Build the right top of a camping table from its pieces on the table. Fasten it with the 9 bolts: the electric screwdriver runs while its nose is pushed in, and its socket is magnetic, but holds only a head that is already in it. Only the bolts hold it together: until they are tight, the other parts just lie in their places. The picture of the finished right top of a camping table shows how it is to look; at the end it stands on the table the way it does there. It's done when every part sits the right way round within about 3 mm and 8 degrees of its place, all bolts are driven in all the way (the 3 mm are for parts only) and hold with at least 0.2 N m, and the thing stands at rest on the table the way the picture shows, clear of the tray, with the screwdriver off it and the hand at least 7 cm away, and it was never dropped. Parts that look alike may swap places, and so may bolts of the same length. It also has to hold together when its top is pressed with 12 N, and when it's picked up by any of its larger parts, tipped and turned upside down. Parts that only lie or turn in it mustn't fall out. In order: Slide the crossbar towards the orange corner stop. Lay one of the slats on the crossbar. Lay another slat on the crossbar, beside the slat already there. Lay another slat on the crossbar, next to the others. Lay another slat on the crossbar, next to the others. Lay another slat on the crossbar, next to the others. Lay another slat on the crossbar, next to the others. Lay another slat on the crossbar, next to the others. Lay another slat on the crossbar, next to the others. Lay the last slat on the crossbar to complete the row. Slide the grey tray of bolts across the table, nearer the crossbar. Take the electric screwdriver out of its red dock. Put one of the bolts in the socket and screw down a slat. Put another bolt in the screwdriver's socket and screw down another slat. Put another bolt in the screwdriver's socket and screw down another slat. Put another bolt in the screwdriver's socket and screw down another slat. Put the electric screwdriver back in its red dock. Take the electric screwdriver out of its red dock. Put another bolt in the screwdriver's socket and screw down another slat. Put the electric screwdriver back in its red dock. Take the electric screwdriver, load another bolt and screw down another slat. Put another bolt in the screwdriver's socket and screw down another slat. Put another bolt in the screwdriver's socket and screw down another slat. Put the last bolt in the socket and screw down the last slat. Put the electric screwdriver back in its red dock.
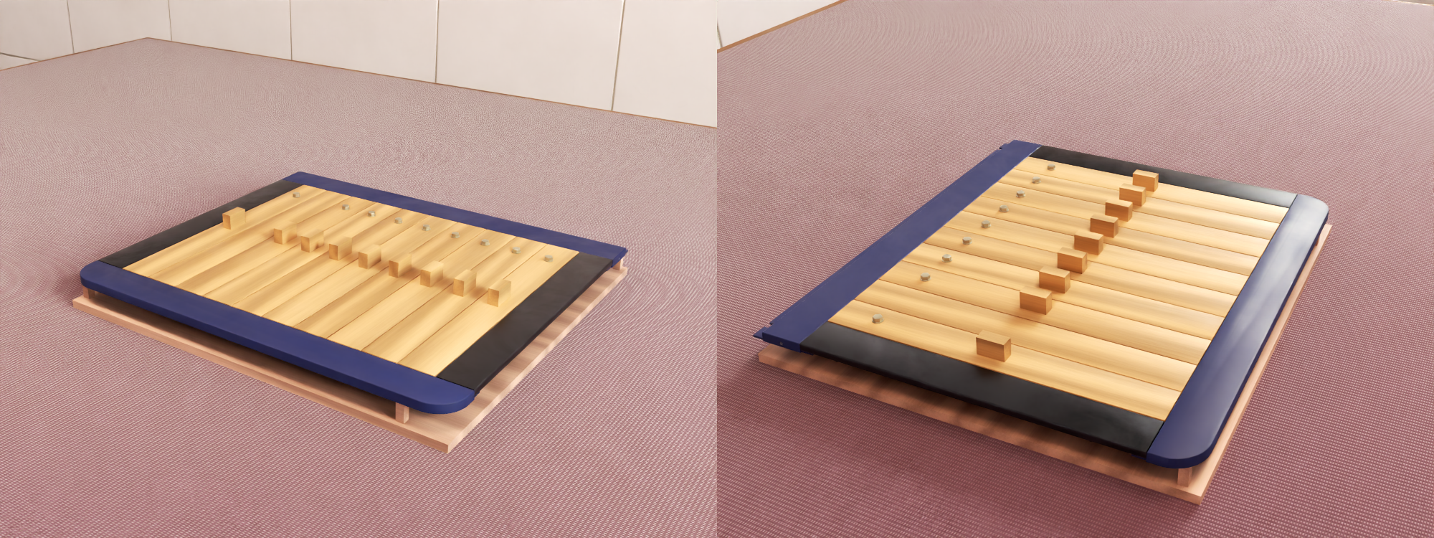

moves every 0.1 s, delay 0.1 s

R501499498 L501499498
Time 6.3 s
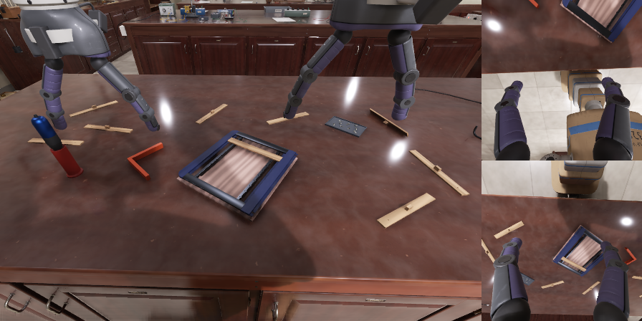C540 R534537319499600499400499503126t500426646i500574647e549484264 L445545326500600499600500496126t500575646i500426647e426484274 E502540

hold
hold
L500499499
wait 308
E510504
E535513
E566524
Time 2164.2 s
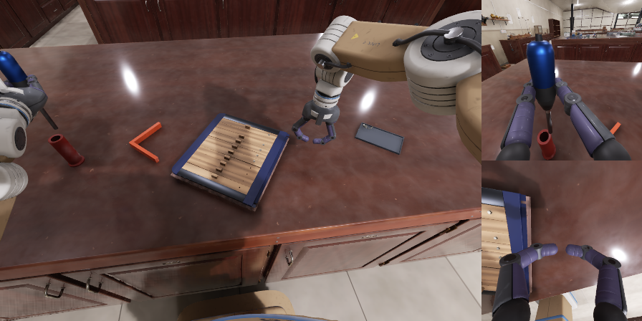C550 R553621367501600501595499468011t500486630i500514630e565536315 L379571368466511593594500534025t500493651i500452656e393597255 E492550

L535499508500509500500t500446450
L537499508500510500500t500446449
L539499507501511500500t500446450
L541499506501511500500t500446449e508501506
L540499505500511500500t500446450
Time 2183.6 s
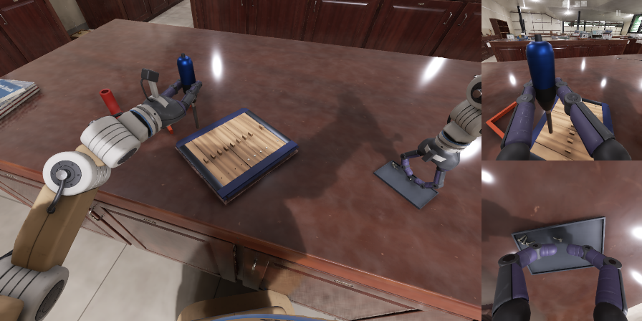C550 R627635343502600500533499406014t500485630i500515631e619546293 L472575366551509586586495450024t500493651i500452656e413600265 E492550

R498497499500508500500t500497500i500503499 Lt501446450
R498496499500516500500 Lt501446449
R499495499500524500500i500503500 Lt501446450
R499495499500533500500 Lt501446449
R498494500500541500500 Lt501446450
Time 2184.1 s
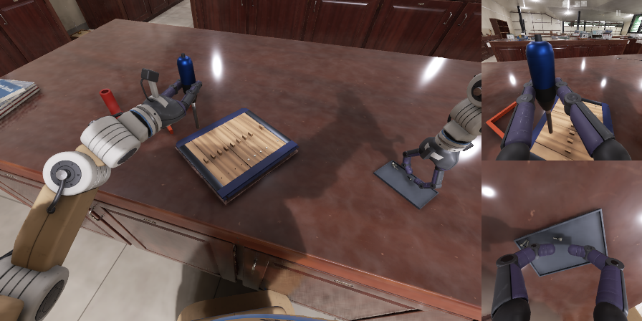C550 R626635343502600499512499401019t500482630i500517630e619546293 L472575366551509586586495450024t500493651i500452656e413600265 E492550

R498494501500545500500e496498504 Lt501446449
R499494500500547500500e496494504 Lt501446450e501499502
R499493499500548500500 Lt501446449
R499492500500547500500e495496505 Lt501446450
R500496498500546500500 Lt501446449e501500501
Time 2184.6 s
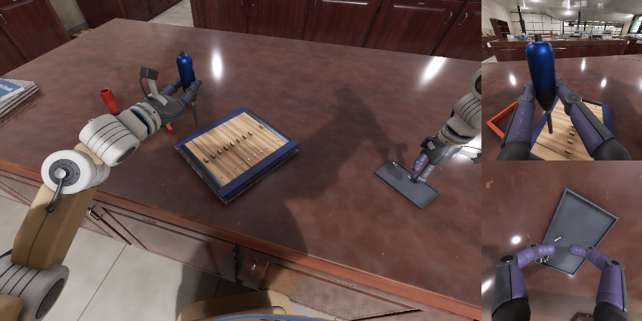C550 R626632344500600499437500423020t500482630i500518631e619545294 L472574366551508586586495450024t500493651i500452656e413600266 E492550

R500493500500544500500 Lt501446450
R500493500500544500500 Lt501446449
R500495499500547500500e494500505 Lt501446450
R500494499500546500500 Lt501446449e500499502
R500496499500543500500e495498505 Lt501446450
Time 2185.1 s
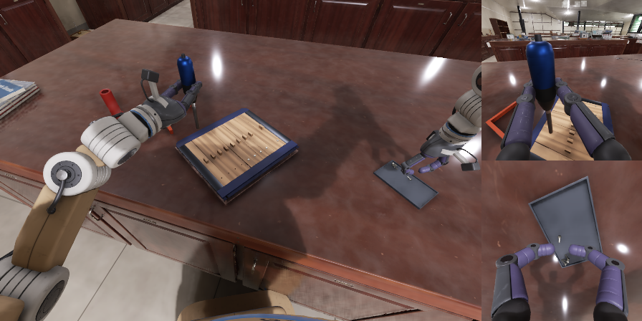C550 R627631345500600499400500494020t500482630i500518631e618544295 L472575366551509586586495449024t500493651i500452656e413600265 E492550

R501502498500537500500 Lt501446449
R500503499500529500500 Lt501446450
R500509497500519500500 Lt501446449
R499510498500510500500 Lt501446450
R499509498500504500500 Lt501446449
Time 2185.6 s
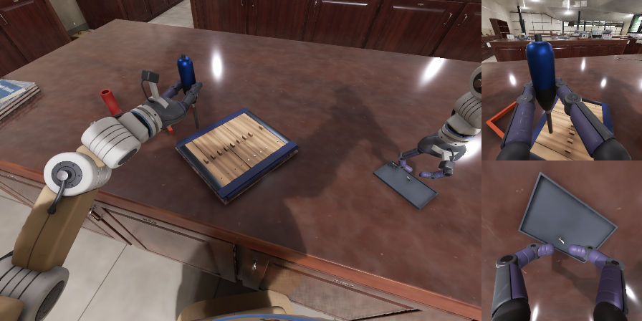C550 R627633345499600499414499551020t500482630i500518631e617545296 L472575366551509586586495450024t500493651i500452656e413600265 E492550

R499506499 Lt501446450
R499502499 Lt501446449
Lt501446450
Lt501446449
Lt501446450
Lt501446449
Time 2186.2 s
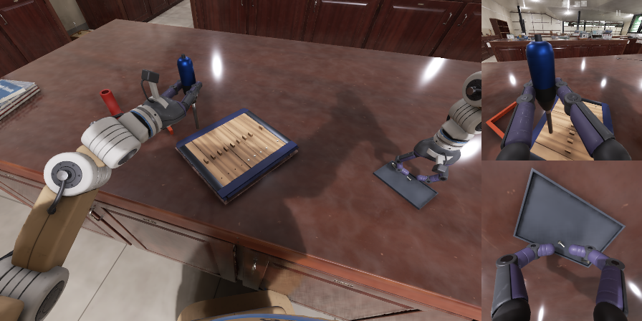C550 R628636345499600499416499554020t500482630i500518631e616547297 L472575366551509586586495450024t500493651i500452656e413600265 E492550

Lt501446450
Lt501446449
Lt501446450
Lt501446449
Lt501446450
Lt501446449
Lt501446450i499574483
Lt501446449i499574483
Lt501446450i499574483
Lt501446449i499574483
Lt501446450i499574483
Lt501446449i499574483
Lt501446450i499574483
Lt501446449i499574483
Lt501446450i499574483
Lt501446449i499574483
Lt501446450i499574483
R499499498501501499500 Lt501446449i499574483
R500500498501502499500 Lt501446450i499574483
R500501498 Lt501446449i499574483
R500502499500501500500 Lt501446450i499574483
R499503499 Lt501446449i499574483
R499502498 Lt501446450i499574483
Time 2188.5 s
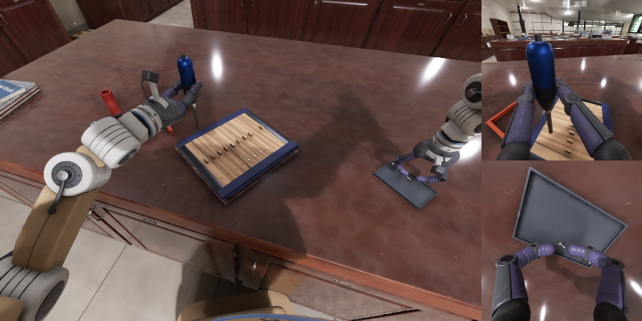C550 R628638345499600499417500556020t500482630i500518631e615549297 L472575366551509586586495450024t500493651i500452656e413600265 E492550

R499501498 Lt501446449i499574483
R499500498 Lt501446450i499574483
R498500498 Lt501446449i499574483
R498500498 Lt501446450i499574483
Lt501446449i499574483
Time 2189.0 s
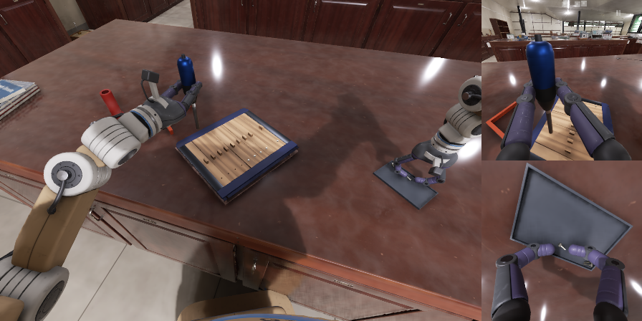C550 R628639345499600499417500556020t500482630i500518631e615549297 L472575366551509586586495450024t500493651i500452656e413600265 E492550

R499499498 Lt501446450i499574483
R499499498 Lt501446449i499574483
R499500498 Lt501446450i499574483
Lt501446449i499574483
R499498498 Lt501446450i499574483
Lt501446449i499574483
Lt501446450i499574483
Lt501446449i499574483
Lt501446450i499574483
Ri500500501 Lt501446449i499574483
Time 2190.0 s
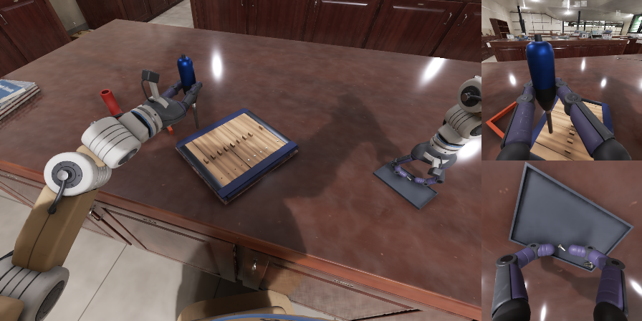C550 R628639346499600499417500556020t500482630i500518630e615549297 L472575367551509586586495450024t500493651i500452656e413600265 E492550

Lt501446450i499574483
Lt501446449i499574483
Lt501446450i499574483
Lt501446449i499574483
R499500498i500501501 Lt501446450i499574483
R499502498t500502500i500499500 Lt501446449i499574483
R499504498t500502499i500497499 Lt501446450i499574483
Rt500505498i500492497 Lt501446449i499574483
R500504497t500507497i500489495 Lt501446450i499574483
Ri500490496 Lt501446449i499574483
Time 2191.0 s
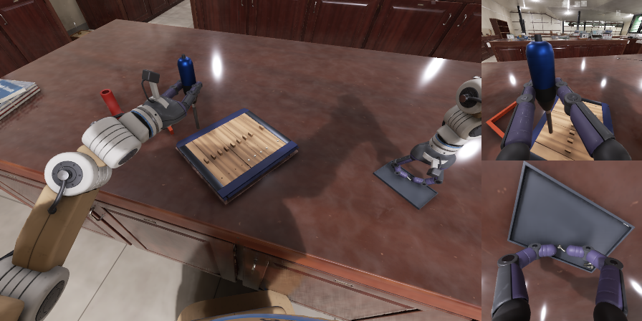C550 R628640346499600499417500556011t500486627i500513627e615550298 L473575367551509586586495450024t500493651i500452656e414600266 E492550

R499503498t500503500i500495499 Lt501446450i499574483
R498503499t500499503i500501502 Lt501446449i499574483
R498503499t500499504i500502504 Lt501446450i499574483
R498504499i500503504 Lt501446449i499574483
Lt501446450i499574483
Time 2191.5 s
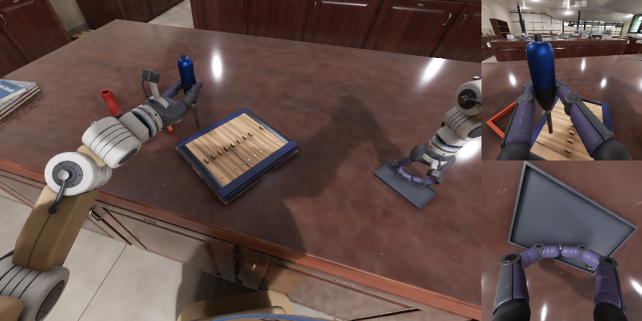C550 R629641346500600499417500556000t500490625i500506625e615551298 L473575367551509586586495450024t500493651i500452656e414600266 E492550

R498505499t500498504i500504504 Lt501446449i499574483
Ri500505504 Lt501446450i499574483
Ri500505505 Lt501446449i499574483
Rt500497505i500506505 Lt501446450i499574483
Rt500499505i500504505 Lt501446449i499574483
Rt500498504i500502504 Lt501446450i499574483
Rt500501502i500497501 Lt501446449i499574483
Rt500504500i500494498 Lt501446450i499574483
Ri500494498 Lt501446449i499574483
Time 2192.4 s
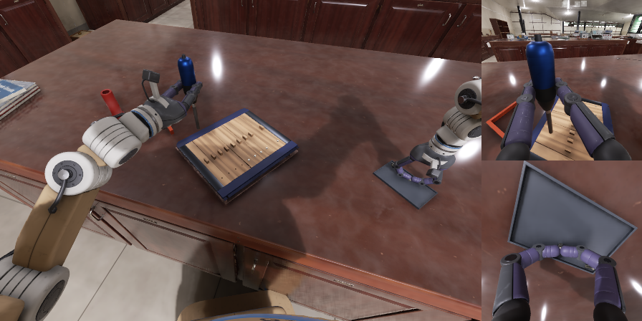C550 R629641346500600499417500556000t500490626i500505626e614551298 L473575367551509586586495450024t500493651i500452656e414600266 E492550

Rt500506499i500492497 Lt501446450i499574483
Ri500491497 Lt501446449i499574483
Lt501446450i499574483
Lt501446449i499574483
R499505498t500506499 Lt501446450i499574483
Lt501446449i499574483
Lt501446450i499574483
Lt501446449i499574483
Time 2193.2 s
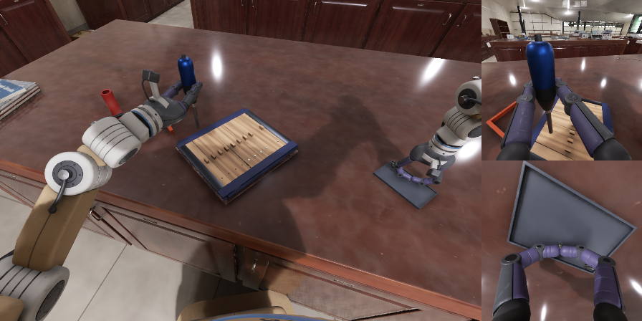C550 R628641346499600500417500556000t500490625i500505626e615551298 L473575367551509586586495450024t500493651i500452656e414600266 E492550

Lt501446450i499574483
Lt501446449i499574483
Re493518502 Lt501446450i499574483
Rt500508498i500489494 Lt501446449i499574483
R499504495t500512494i500483489 Lt501446450i499574483
R499503496t500512494i500482488 Lt501446449i499574483
R499502496t500513494i500481488 Lt501446450i499574483
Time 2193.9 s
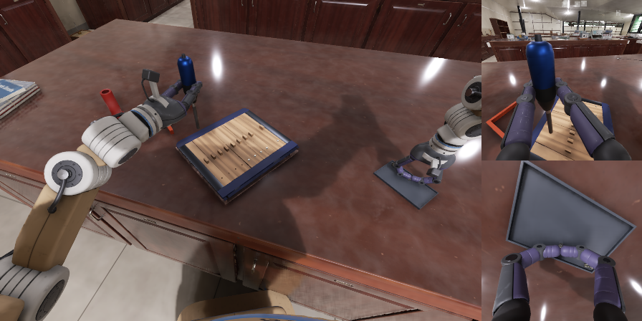C550 R628640346499600500417500556000t500491626i500505626e614554298 L473575367551509586586495450024t500493651i500452656e414600266 E492550

R499500496 Lt501446449i499574483
R499499497 Lt501446450i499574483
Ri500480486 Lt501446449i499574483
R499500498e499497501 Lt501446450i499574483
R499500497t500512492 Lt501446449i499574483
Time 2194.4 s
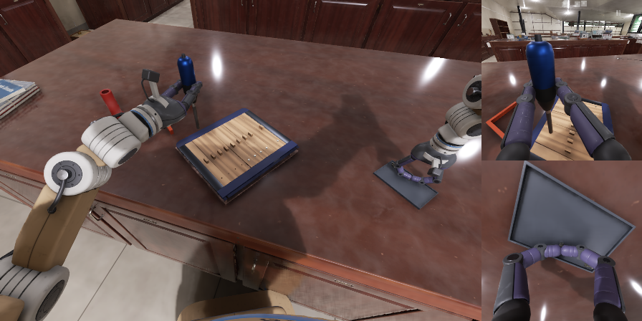C550 R628640346499600499417500556000t500492627i500506627e614553298 L473575367551509586586495450024t500493651i500452656e414600266 E492550

Lt501446450i499574483
R499500497t500510494i500482488 Lt501446449i499574483
Rt500508495i500485490 Lt501446450i499574483
Rt500506497i500488493 Lt501446449i499574483
Rt500504498i500492495 Lt501446450i499574483
R499499497t500501500i500495498 Lt501446449i499574483
